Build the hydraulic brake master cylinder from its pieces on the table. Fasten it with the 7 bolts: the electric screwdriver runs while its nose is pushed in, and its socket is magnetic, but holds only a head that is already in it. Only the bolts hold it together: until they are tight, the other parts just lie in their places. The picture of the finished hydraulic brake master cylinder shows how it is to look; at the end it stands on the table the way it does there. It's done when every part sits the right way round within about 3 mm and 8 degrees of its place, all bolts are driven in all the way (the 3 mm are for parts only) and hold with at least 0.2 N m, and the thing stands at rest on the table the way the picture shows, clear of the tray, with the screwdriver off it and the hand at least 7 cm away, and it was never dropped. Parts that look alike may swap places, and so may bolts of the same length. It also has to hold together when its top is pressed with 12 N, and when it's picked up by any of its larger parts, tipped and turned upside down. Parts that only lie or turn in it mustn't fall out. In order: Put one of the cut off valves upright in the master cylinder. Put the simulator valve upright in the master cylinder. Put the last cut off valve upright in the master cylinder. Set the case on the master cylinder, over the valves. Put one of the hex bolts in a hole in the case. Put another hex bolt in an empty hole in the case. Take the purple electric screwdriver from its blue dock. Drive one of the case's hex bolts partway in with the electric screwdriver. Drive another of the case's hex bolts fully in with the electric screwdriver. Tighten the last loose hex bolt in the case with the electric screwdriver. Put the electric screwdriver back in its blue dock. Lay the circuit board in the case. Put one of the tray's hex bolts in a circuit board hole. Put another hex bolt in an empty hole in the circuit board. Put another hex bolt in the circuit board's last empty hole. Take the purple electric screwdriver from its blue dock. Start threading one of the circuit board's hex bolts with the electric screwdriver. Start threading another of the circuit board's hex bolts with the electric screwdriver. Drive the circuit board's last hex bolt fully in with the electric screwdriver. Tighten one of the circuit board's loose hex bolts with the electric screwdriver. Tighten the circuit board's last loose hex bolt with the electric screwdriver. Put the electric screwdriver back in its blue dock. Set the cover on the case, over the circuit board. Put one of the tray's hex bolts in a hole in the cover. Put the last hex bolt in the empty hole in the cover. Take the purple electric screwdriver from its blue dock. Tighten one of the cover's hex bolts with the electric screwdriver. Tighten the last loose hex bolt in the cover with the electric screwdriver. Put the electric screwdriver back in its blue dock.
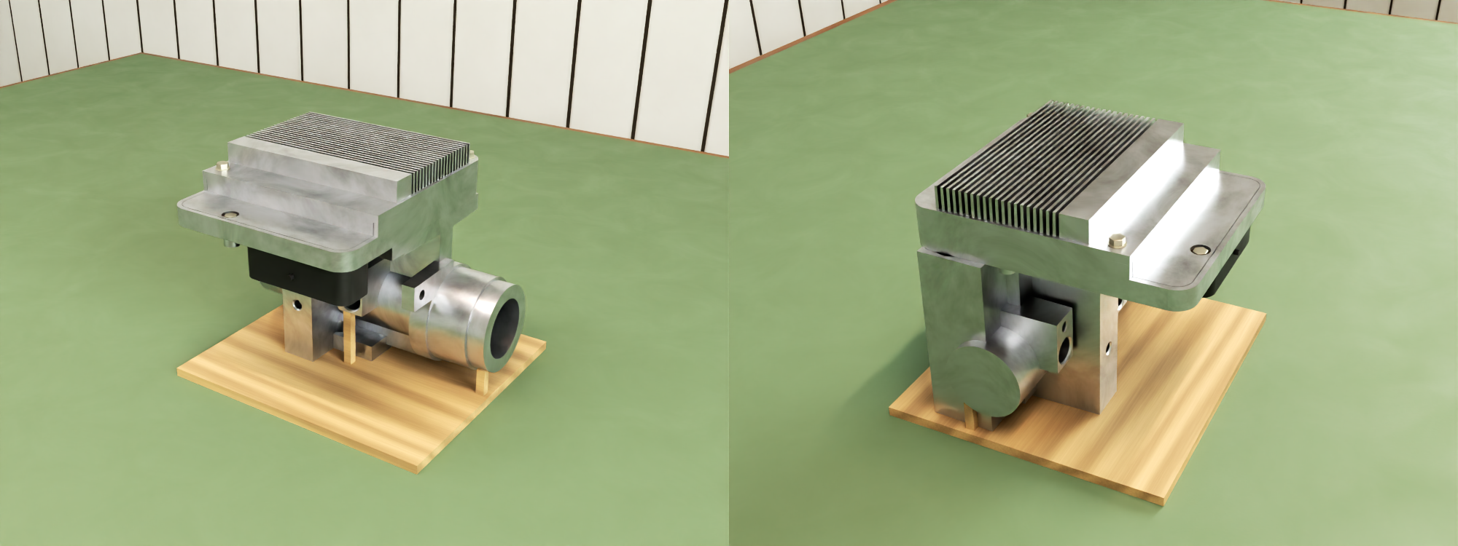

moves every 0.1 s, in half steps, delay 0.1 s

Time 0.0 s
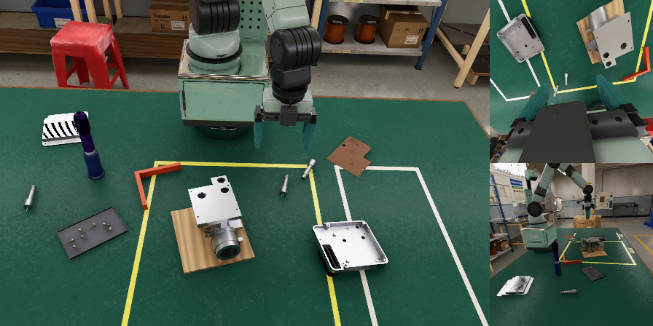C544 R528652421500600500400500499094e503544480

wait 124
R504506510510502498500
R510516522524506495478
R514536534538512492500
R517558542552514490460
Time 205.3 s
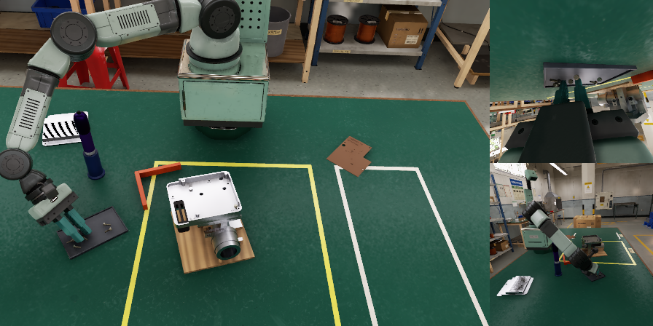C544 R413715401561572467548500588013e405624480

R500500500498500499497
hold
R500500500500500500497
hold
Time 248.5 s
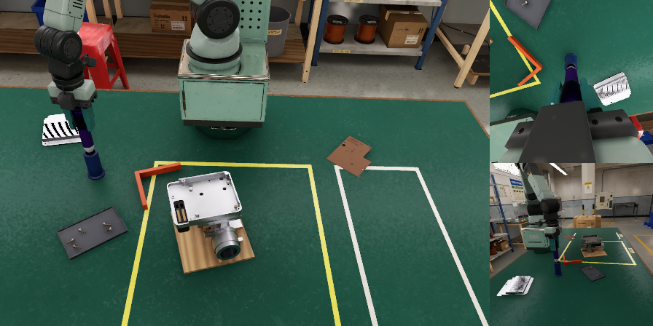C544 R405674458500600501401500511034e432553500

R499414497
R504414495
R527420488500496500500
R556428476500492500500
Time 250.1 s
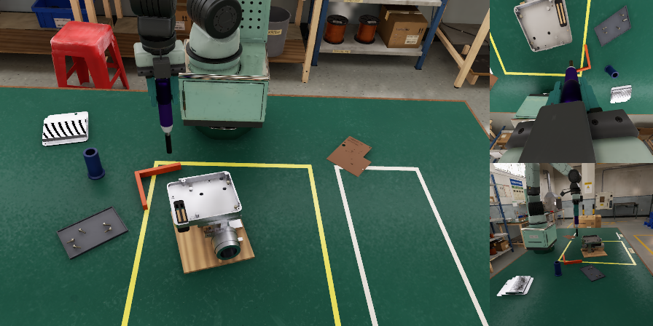C544 R467637435499600501403499475034e470535504

R597502465498484499500
R602504465500486500500
R596512469501490498500
R586522471501492498500
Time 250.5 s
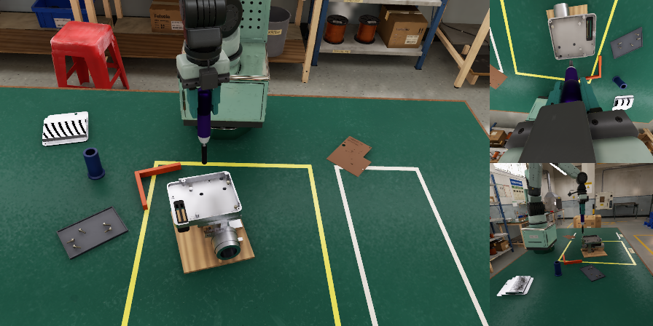C544 R488638427499600501407499464034e470537496

R557532479
R529540488
R510536498
R502526501
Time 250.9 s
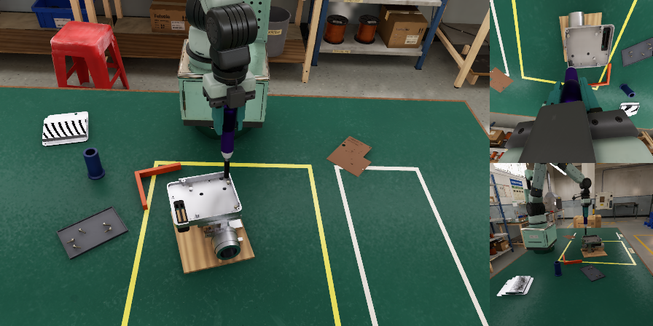C544 R499645424499600501408500462034e470541485

R500512500
hold
hold
hold
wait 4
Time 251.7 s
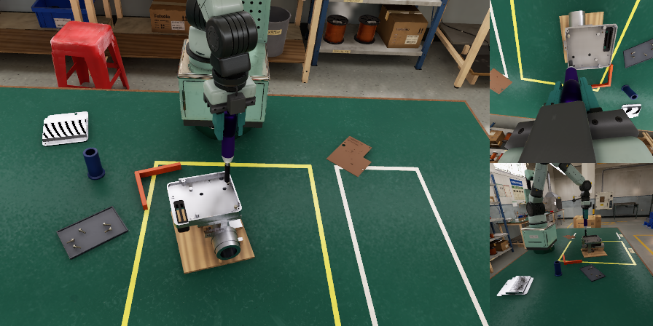C544 R499648424500600501408500462034e469542483

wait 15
R504500502
R503502503
R501506503
R502506501
R502506501
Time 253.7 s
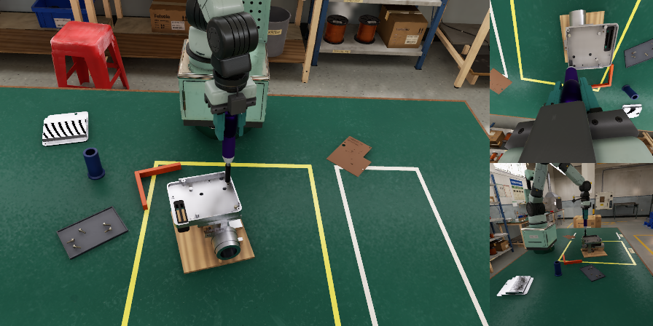C544 R500649424500600501408500462034e469542483

R499508502
hold
R497508503
hold
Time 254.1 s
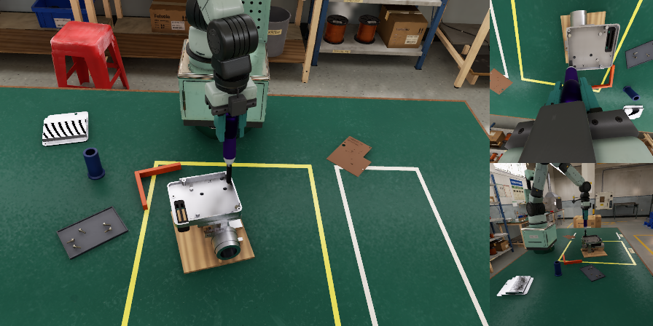C544 R500650424500600501408501462034e469543482

R497508501
R497508501
hold
R498508504
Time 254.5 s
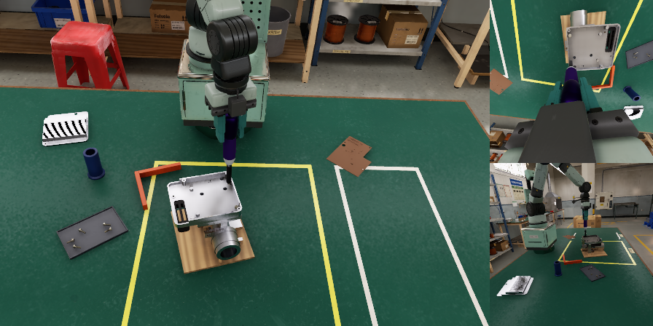C544 R500650424500600501408501462034e469543482

hold
hold
hold
hold
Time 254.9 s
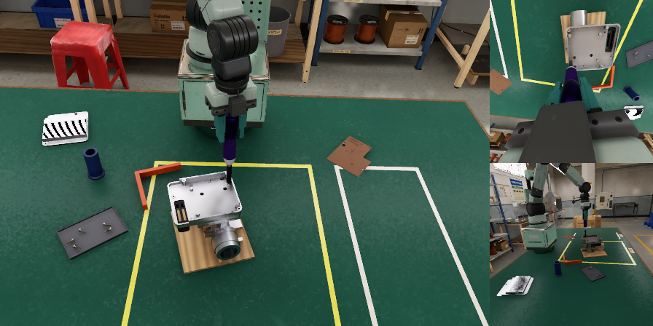C544 R500650425500600500408500462034e469543482

hold
hold
hold
hold
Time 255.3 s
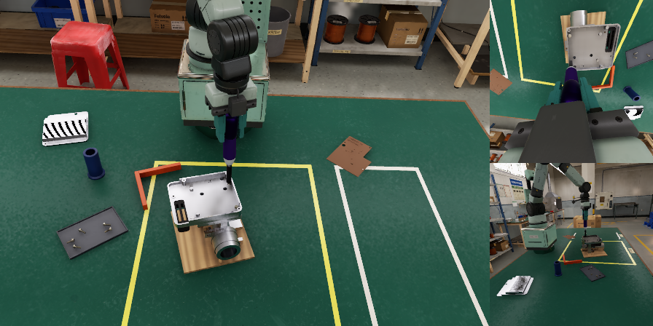C544 R500650425500600500408500462034e469543482

hold
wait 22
R497506503
R497502503
R497498503
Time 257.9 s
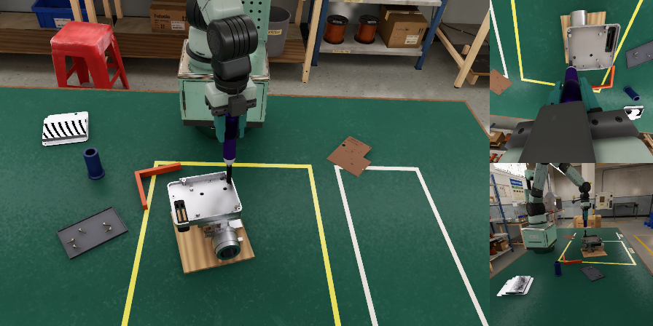C544 R500650425501600500408501462034e469543482

R497498503
R497498503501500503500
R497500503
hold
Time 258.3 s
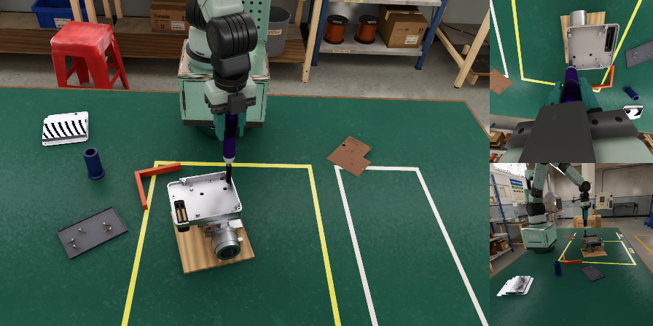C544 R500649425500600500408500462034e469542483

hold
R497504501
R498506499
R500506500
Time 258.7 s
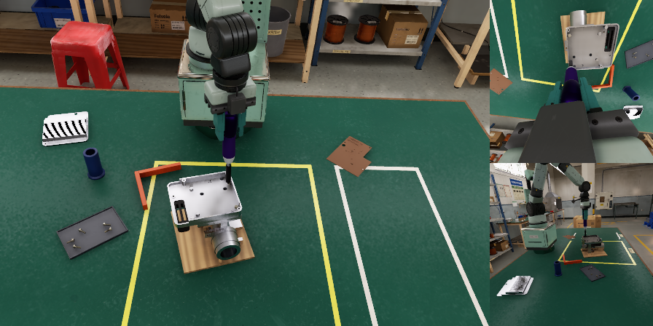C544 R500649425500600500408500462034e470542483

R500506500
R499506502
R497508501
R499508502
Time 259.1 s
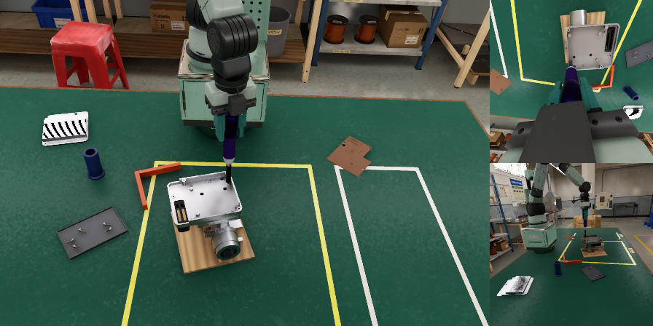C544 R500650425500600500408500462034e470542483

R499508502
R499508502
R499510502
hold
R497510501
hold
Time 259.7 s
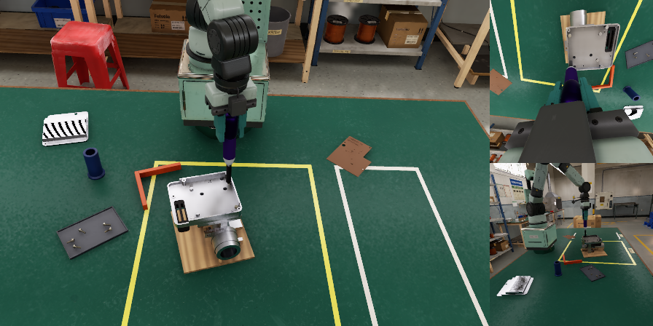C544 R500650425500600500408500462034e470542483

hold
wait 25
R499508502
R499502502
R499492502
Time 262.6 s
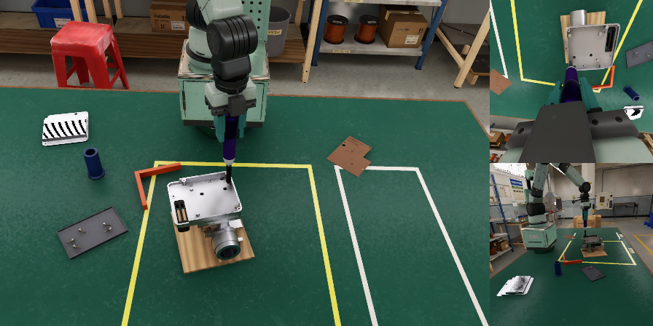C544 R500650425500600500408500462034e470543482

R499484502
R499480502
R503478497
R502480494
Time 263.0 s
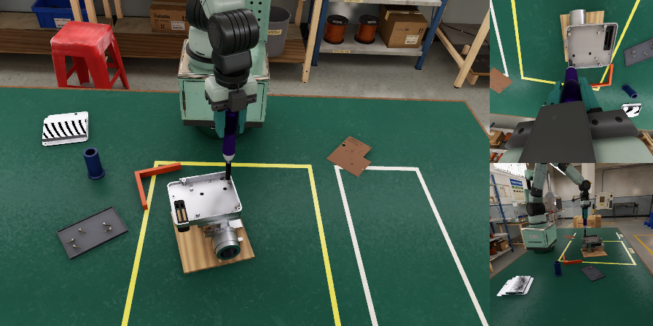C544 R500647425499600501408500462034e470541484

R502484490e494502499
R501488487
hold
hold
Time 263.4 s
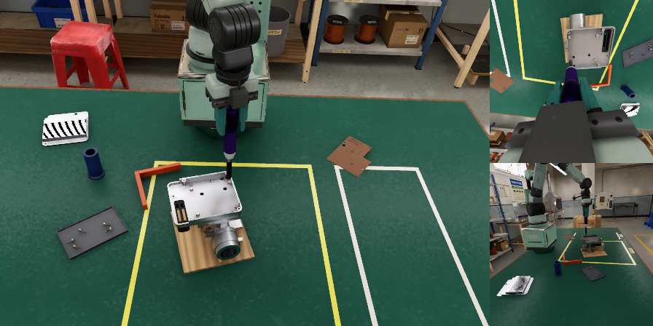C544 R500644423499600501408500462034e470542484

R500498500
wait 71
R502498494
R507498479
R509498463
R514500452
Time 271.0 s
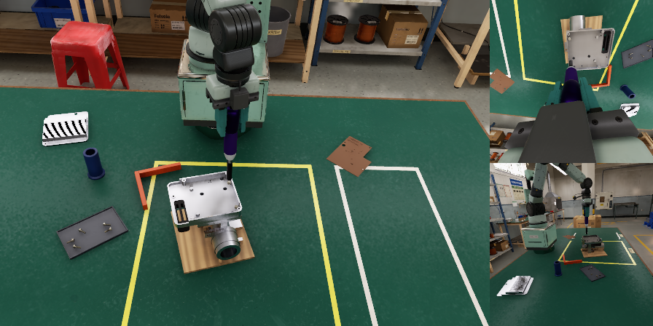C544 R501644421499600501408500462034e470542483

R516500448
R516498446
R516498448
R512498457
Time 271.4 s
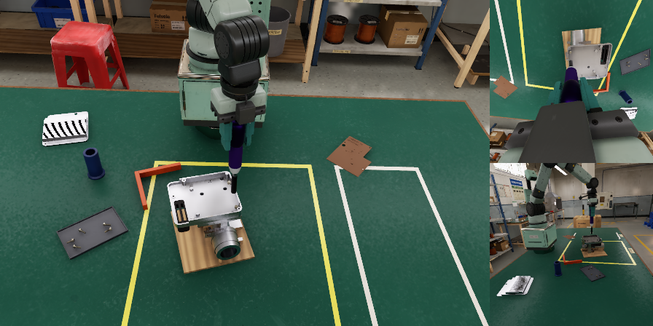C544 R504644410499600501408500462034e470548473

R508498471
R504496484
hold
R500498500
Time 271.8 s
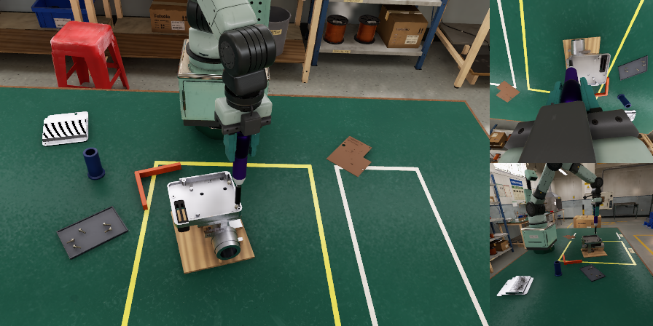C544 R506644403499600501408500462034e471551468

hold
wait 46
R500494500
R500480500
R498474504
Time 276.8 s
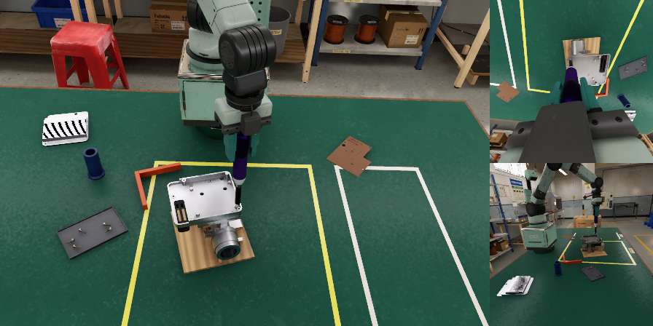C544 R506644403499600501408500462034e471551468

R494492508
R493514510
R495528507
R497530501
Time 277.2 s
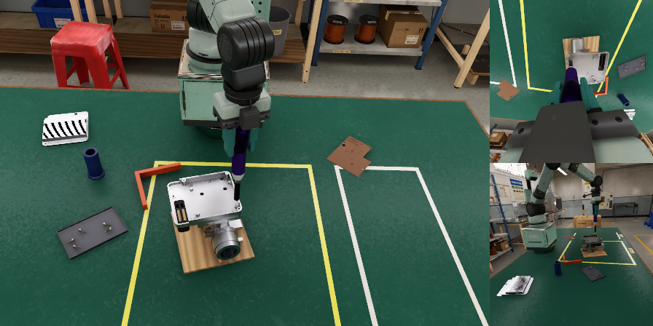C544 R505642405499600501408500461034e470550470

R500526500
R500518500e493508491
hold
R500500500
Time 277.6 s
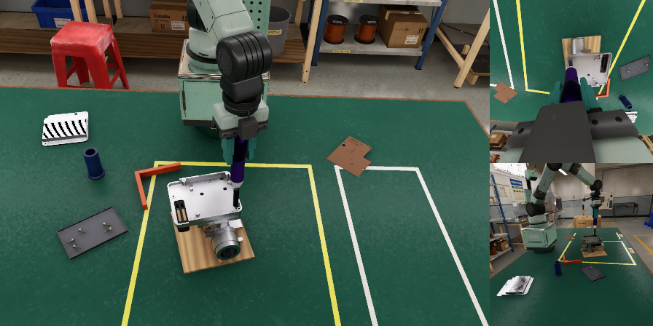C544 R505648405499600501408500461034e470552468

hold
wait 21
R500500500
R499502502
R501504503
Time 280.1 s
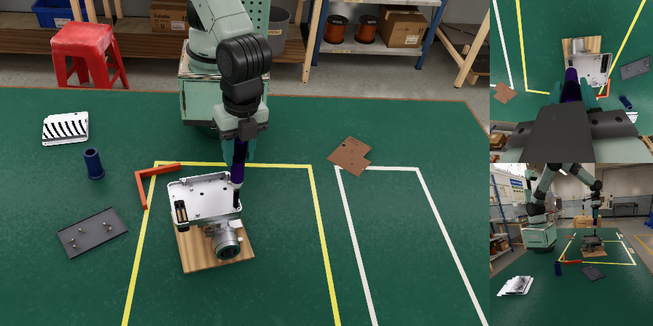C544 R505649405499600501408500462034e469552467

R501502503
R501502503
R500502504
R502502505
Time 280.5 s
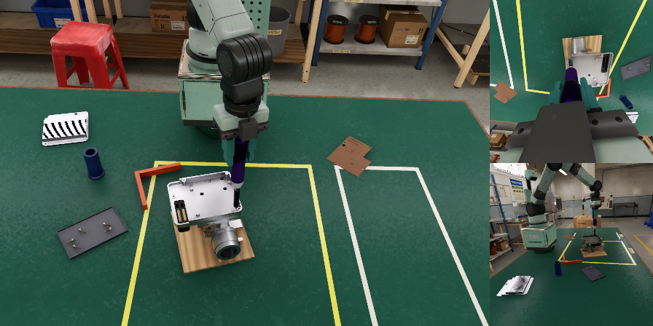C544 R505649405500600501408500462034e469552467

R502502505
hold
R501502503
R499504502
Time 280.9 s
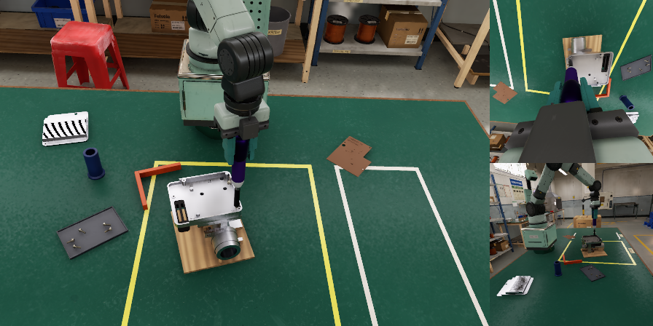C544 R505649406499600500408499462034e470551468

R498506499
R498506499
R500506500
R500508500
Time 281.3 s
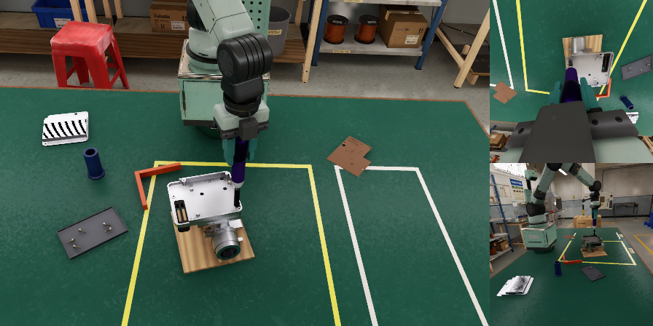C544 R505649406500600500408500462034e470552468

R500510500
R498510499
hold
R499510497
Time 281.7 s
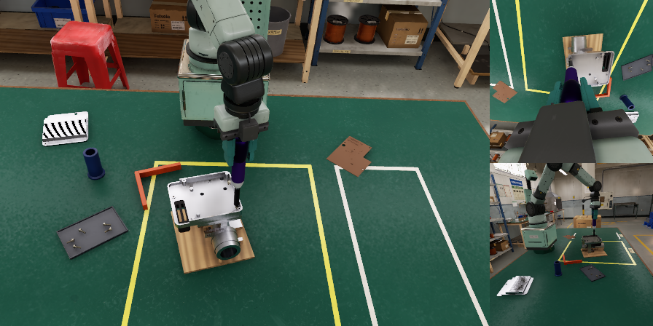C544 R505650406500600502408500462034e470552467

hold
R501512498
hold
hold
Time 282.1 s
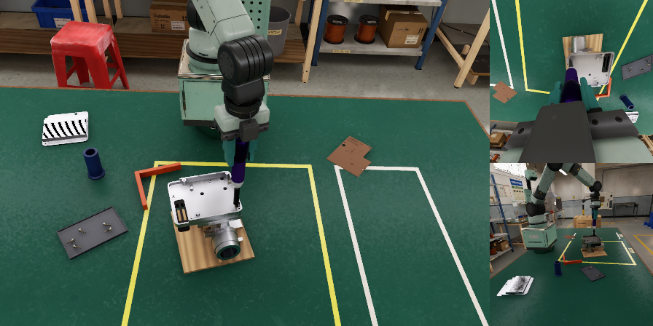C544 R505650406499600501408500461034e470552467

hold
R501508498496500500500
R500494500500500500500
hold
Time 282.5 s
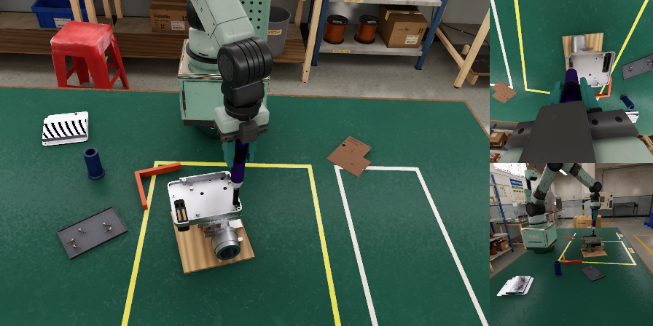C544 R505651407499600502408500462034e470552467

hold
hold
hold
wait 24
R500490500
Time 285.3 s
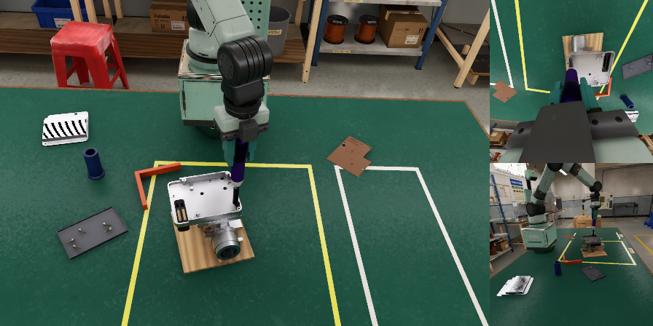C544 R505650407499600502408500462034e470552467

R498480499
R498476499
R501478498
R503484493
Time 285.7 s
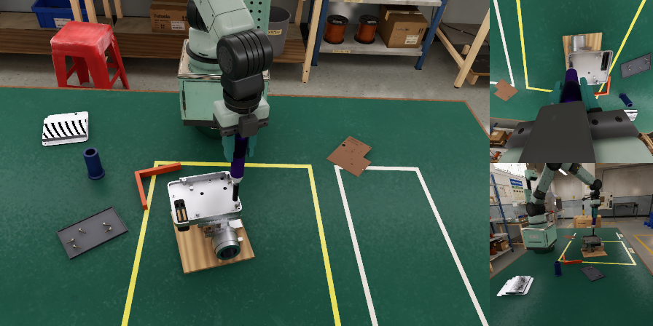C544 R505647406499600502408500462034e470551468

R503488488
R504494484
R505494483
R505494483
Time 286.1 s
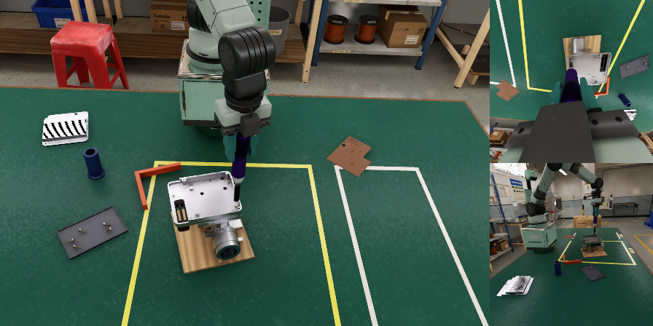C544 R506645404499600502408500462034e470552467

R504496486
R502496490
hold
hold
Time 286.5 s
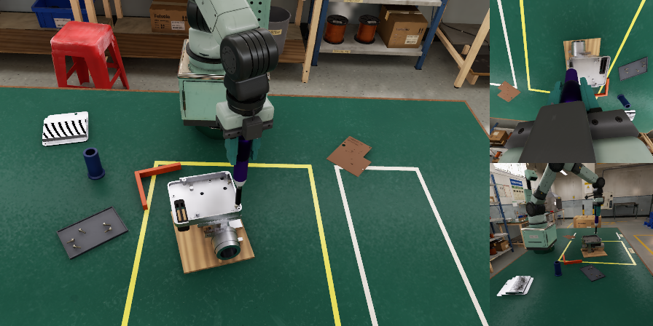C544 R506644401499600502408500462034e471553465

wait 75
R499494502
R498480506
R495474511498500499500
R491488522494500498500
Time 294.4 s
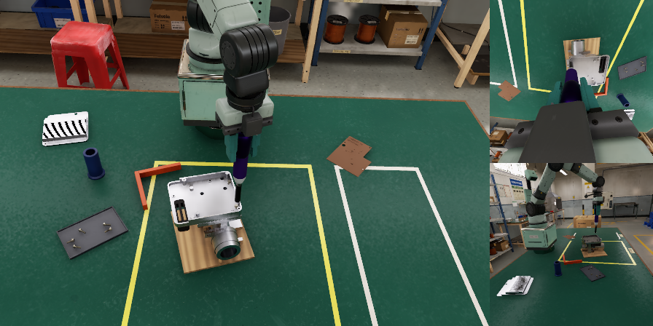C544 R506642402499600502408500461034e471552467

R490510528494500498500
R495524517
R498530504
R500526500
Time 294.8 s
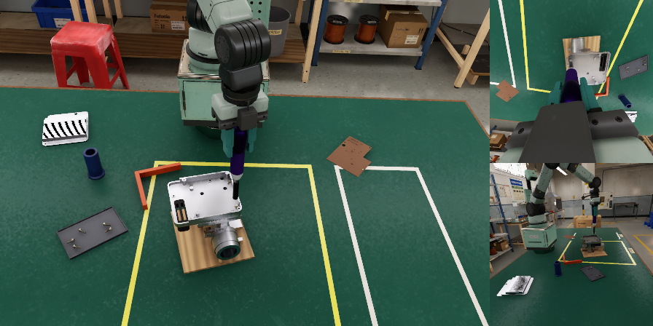C544 R504645406501600499408500461034e470549471

R500518500
R500508500
hold
hold
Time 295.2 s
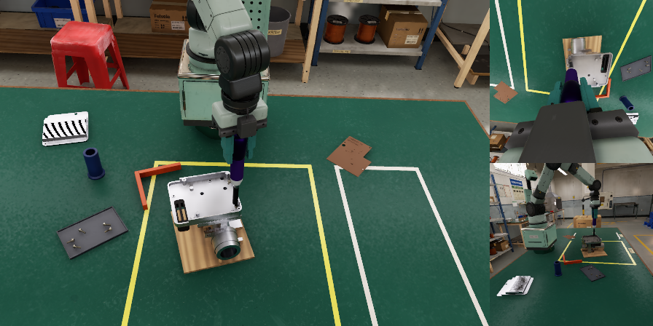C544 R505648406501600499408500461034e470551469

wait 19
R502500496
R504500495
R503502497
R501506498
R500508500
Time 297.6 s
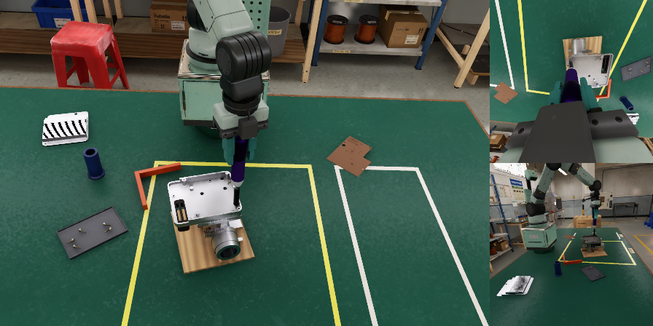C544 R505649405501600499408500461034e470551468

R500506500
R500508500
R500508500
R500508500
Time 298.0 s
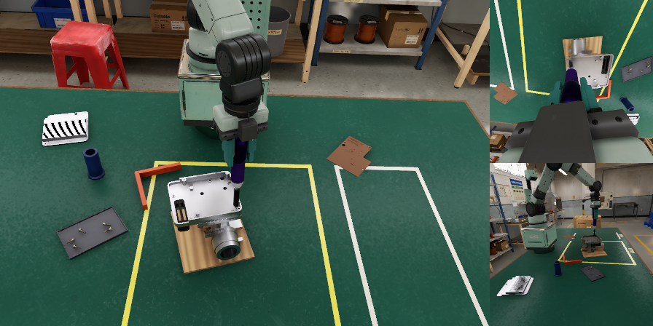C544 R505650405501600500408500461034e470552468

R498510499
R497512501
R497510501500500500500
R499508502
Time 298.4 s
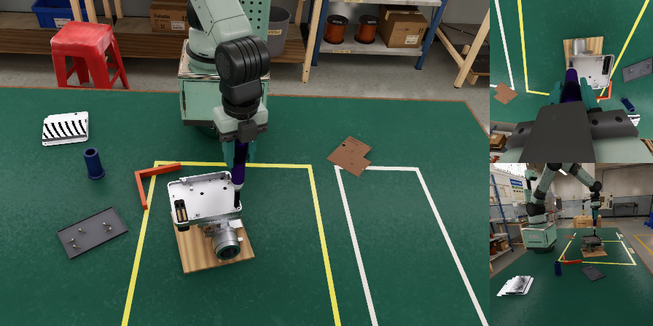C544 R505651405502600499408501461034e470552468

hold
hold
R502506501
hold
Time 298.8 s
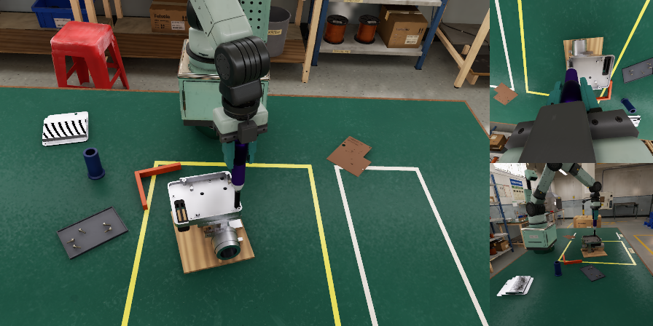C544 R505651405502600499408501461034e470552467

hold
R499506502
hold
hold
